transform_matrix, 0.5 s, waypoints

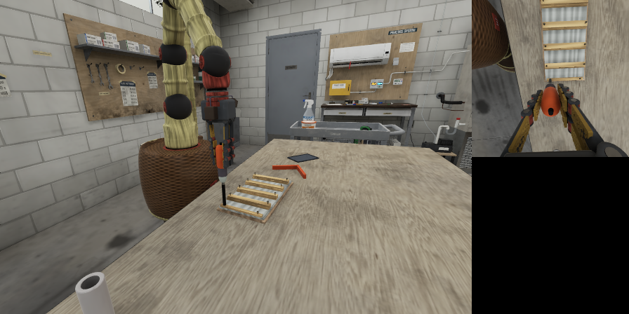R 402 -268 942, 1 0 -100, 100 -8 1, 34. Base. Camera 712 -817 1141, -41 86 -29, 91 42 -3
matrix: 0.079 0.997 0.010 0.402 0.997 -0.079 0.005 -0.268 0.006 0.009 -1.000 0.942; gripper: 0.034
base: 0.000 0.000 0.000

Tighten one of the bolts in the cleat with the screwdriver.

matrix: 0.079 0.996 -0.028 0.407 0.997 -0.079 0.006 -0.268 0.004 -0.028 -1.000 0.944; gripper: 0.000
